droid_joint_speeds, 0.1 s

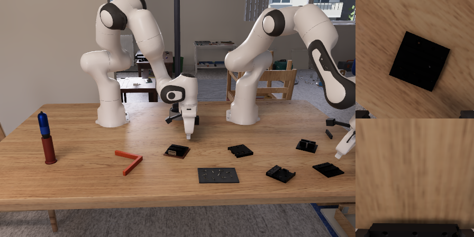R joints 25 28 30 142 -50 19 -170, 260 39 26, 1 0 -100, -100 0 -1, 77. L joints -16 36 -9 98 12 66 10, 615 591 109, -25 -22 -94, -66 75 0, 80. Camera 1541 -49 631, -92 3 -38, 3 100 0

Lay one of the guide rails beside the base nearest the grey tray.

[0.03, 0.04, -0.04, -0.02, -0.05, -0.02, 0.04, 0.15, 0.00, 0.00, 0.00, 0.00, 0.00, 0.00, 0.00, 0.00]
